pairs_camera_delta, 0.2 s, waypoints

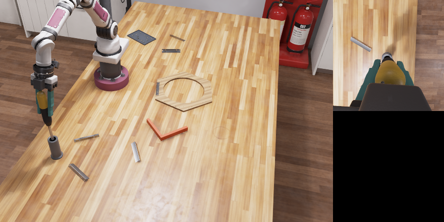R -431 1 1300, -11 90 43, -95 -22 21, 31. Camera 1107, 2 -75 -66

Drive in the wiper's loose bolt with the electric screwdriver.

position x=+9 y=-12 z=-2 rotation rx=-0.1 ry=+0.2 rz=+0.1 grip=-10
